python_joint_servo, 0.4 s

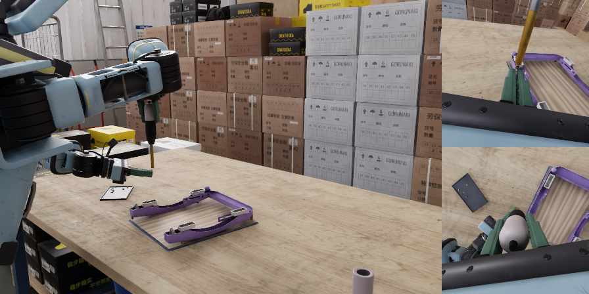R joints 122 1 -86 72 89 -88 44, 545 71 308, 18 10 -98, 46 -89 0, 35. L joints 71 43 -87 116 -30 -44 -89, 529 75 123, 84 -49 -23, -50 -87 0, 2. Torso joints 439. Base. Camera -234 -1089 514, 67 71 -22, 72 -69 -2
right.servo_j([2.137, 0.018, -1.502, 1.253, 1.561, -1.543, 0.768])
right.gripper.move(0.035)
left.servo_j([1.244, 0.757, -1.518, 2.016, -0.520, -0.772, -1.562])
left.gripper.move(0.002)
torso.move(0.439)
base.move(0.000, 0.000, 0.000)

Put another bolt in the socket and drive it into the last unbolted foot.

right.servo_j([2.130, 0.019, -1.505, 1.264, 1.555, -1.539, 0.777])
right.gripper.move(0.000)
left.servo_j([1.243, 0.758, -1.518, 2.017, -0.521, -0.771, -1.561])
left.gripper.move(0.000)
